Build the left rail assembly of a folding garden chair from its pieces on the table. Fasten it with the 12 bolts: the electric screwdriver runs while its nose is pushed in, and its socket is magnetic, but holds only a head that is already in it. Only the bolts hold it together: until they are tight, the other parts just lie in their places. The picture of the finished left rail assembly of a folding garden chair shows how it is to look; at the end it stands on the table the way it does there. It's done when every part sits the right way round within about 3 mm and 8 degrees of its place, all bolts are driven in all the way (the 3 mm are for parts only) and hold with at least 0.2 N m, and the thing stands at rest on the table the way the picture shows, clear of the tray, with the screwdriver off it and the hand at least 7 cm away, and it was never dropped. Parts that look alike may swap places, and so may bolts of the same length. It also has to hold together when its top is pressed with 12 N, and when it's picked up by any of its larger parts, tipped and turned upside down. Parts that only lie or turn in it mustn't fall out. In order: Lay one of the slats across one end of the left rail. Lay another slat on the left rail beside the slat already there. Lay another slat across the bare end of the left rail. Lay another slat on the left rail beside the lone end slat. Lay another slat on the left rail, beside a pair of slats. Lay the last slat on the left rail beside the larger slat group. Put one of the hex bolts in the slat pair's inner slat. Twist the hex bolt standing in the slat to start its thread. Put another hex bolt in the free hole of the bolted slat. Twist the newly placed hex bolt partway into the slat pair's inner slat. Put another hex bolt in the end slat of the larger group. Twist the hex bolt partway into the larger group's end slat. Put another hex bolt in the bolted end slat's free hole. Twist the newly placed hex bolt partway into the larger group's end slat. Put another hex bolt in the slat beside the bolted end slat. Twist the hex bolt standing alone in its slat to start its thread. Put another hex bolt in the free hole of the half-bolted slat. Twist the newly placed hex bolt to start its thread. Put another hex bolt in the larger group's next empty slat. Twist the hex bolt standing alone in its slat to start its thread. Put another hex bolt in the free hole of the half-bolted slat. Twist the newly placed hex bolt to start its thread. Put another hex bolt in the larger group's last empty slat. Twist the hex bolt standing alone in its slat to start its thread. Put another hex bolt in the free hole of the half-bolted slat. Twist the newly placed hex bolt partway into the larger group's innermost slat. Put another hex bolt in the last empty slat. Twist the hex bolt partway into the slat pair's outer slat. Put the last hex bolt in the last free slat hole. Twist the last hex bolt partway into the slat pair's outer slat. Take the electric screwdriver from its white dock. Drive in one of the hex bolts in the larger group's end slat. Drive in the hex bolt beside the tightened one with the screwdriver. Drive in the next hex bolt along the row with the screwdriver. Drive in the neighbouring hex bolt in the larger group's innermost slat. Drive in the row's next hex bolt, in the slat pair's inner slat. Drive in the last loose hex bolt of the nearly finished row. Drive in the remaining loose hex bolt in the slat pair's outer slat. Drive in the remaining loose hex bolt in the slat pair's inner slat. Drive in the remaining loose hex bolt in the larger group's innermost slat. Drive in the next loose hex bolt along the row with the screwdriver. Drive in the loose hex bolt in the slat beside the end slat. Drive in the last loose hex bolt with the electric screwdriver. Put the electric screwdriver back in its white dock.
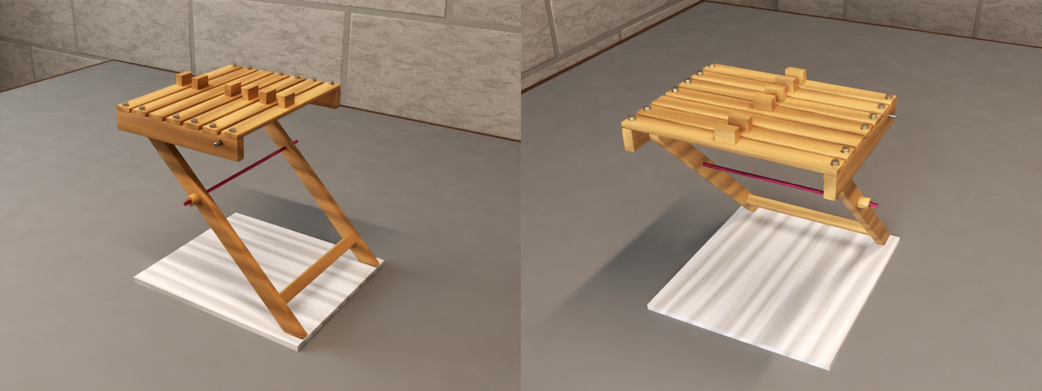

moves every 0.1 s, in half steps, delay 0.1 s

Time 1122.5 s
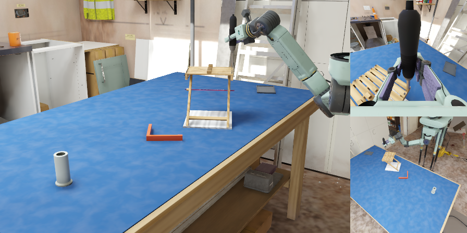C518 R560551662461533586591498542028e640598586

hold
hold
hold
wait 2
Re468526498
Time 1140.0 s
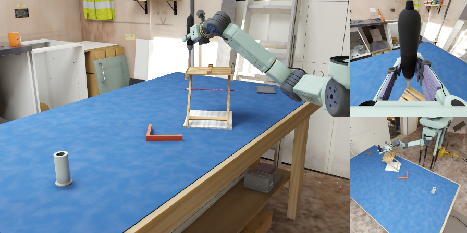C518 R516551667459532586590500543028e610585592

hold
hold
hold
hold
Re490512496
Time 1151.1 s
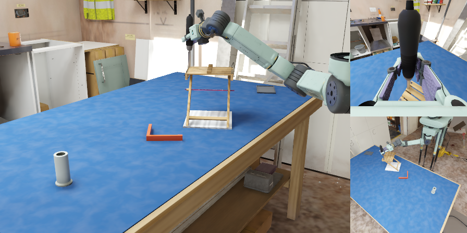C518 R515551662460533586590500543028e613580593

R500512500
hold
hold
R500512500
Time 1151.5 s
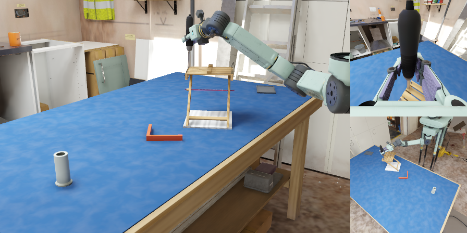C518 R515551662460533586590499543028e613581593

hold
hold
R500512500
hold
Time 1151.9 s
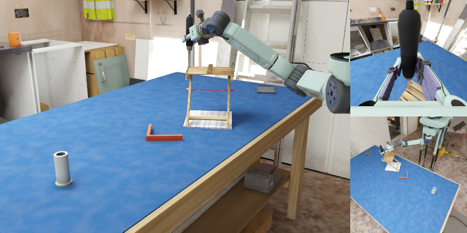C518 R515551662459533585590499544028e613581593

hold
hold
R500514500
hold
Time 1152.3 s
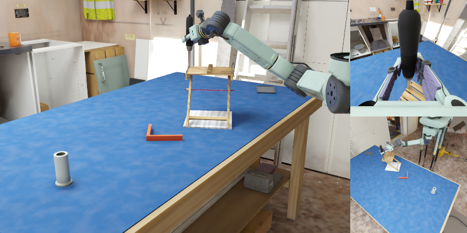C518 R515551662460533586590499543028e613581593

R500512500
hold
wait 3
Re472534492
hold
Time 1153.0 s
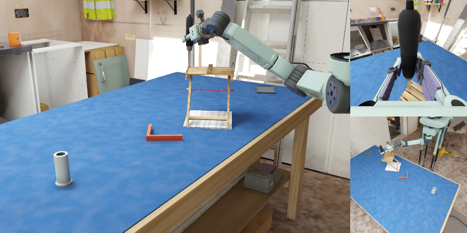C518 R515551662460533585590499543028e611583592

hold
hold
hold
hold
hold
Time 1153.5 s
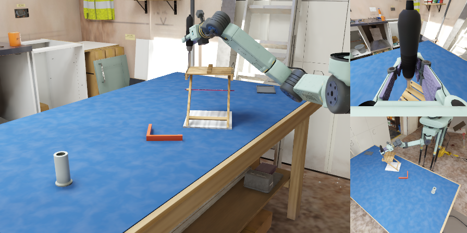C518 R515551662460533586590500543028e610585592

hold
hold
hold
hold
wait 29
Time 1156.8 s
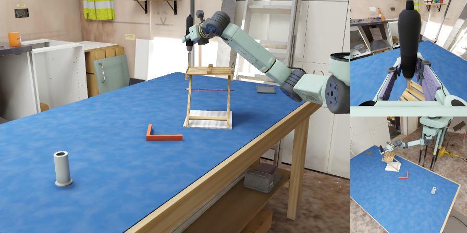C518 R515551662460533586590500543028e610585592

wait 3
R500508500
R502502502498500502500
R508500504498500508500
R516502502500500516500
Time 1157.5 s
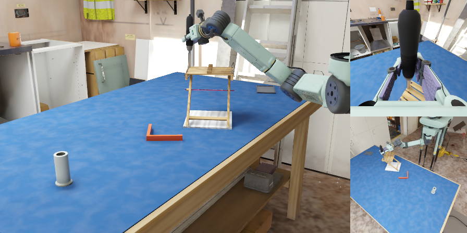C518 R515550662459533585590501543028e610585592

R522506500502500522500
R526506498502500526500
R528506498502502528500
R530504498504502530500
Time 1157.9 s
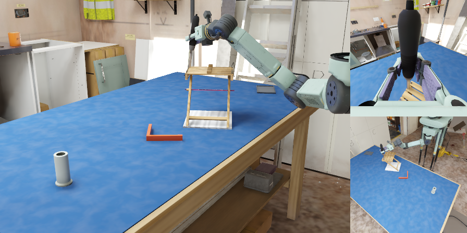C518 R520551662455524586589515543028e615595590

R528504498504500528500
R526502498502500524500
R518498498502500518500
R510494498
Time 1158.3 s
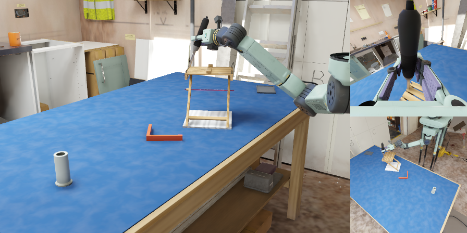C518 R526551661451514586585530543028e627596589

R504494500
R500490500
R496484498500500496500
R486480490498500488500
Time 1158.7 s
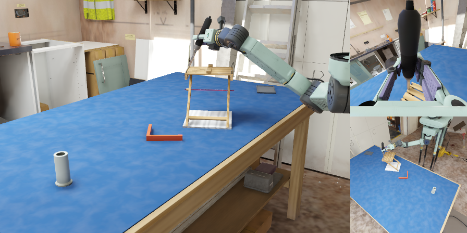C518 R526550661451512586584532543028e628594590

R474480484498500480500
R464482478496500472500
R458482474496500466500
R458482472496502464500
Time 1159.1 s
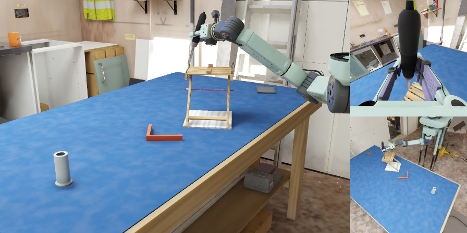C518 R520546658454522586588519543028e621581593

R462484476496502468500
R470488480496500476500
R480492486498500484500
R492496494500500492500
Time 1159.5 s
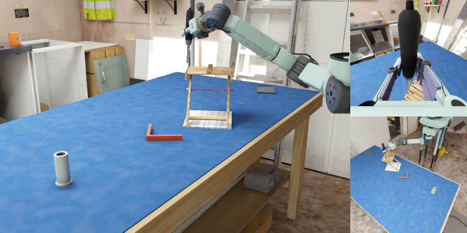C518 R513544653460534585591501542028e613570593

hold
hold
hold
Re492512500
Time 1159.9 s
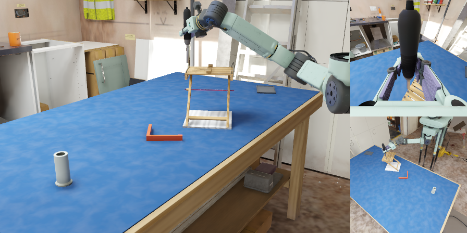C518 R512543653461535585591499542028e613570593

hold
hold
hold
R500498498
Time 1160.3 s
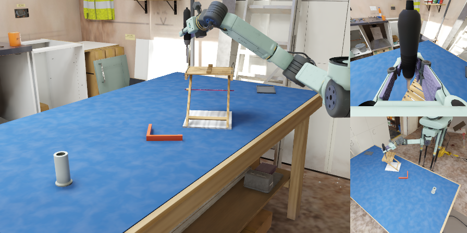C518 R512543653461535585591499542028e612571593

hold
hold
hold
hold
hold
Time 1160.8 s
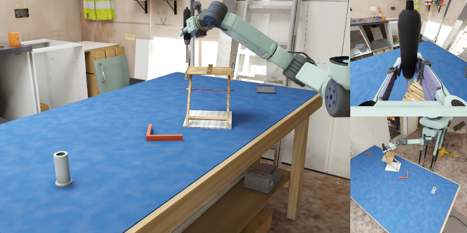C518 R512543653461534585591499542028e611571593

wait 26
R500500500
R500504498
R502506498
R502508498
R502510496
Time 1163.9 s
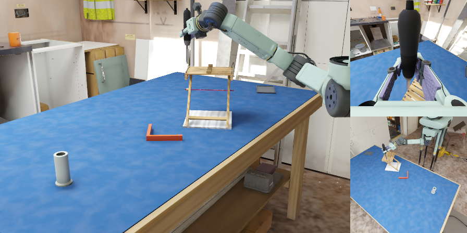C518 R512544653461534585591499542028e612572593

R500510496498502500500
R500510496
R500508498
R502508498
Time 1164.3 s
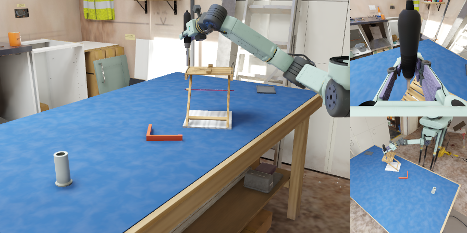C518 R512547652462535585591499541028e612573593

R502508500
R500508500
R500510500
R500510498
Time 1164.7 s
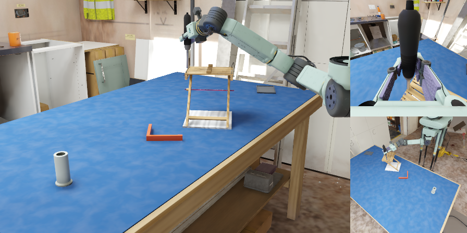C518 R512549652462535586591499541028e612575593

R500514500
hold
hold
hold
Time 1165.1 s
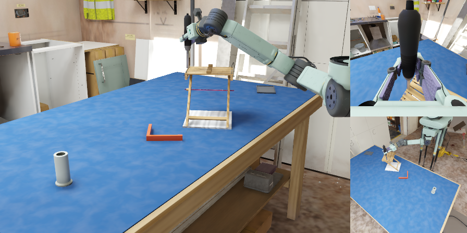C518 R513549652462534586591499541028e613575593

R498510500
hold
R498510500
hold
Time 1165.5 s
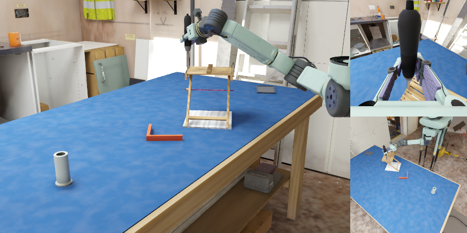C518 R513550652462534586591499541028e613576593

hold
R498510500
hold
hold
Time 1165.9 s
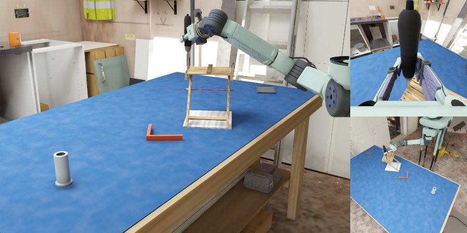C518 R513550652462534586591499541028e613576593

R498510500
R500510500
R500512500
hold
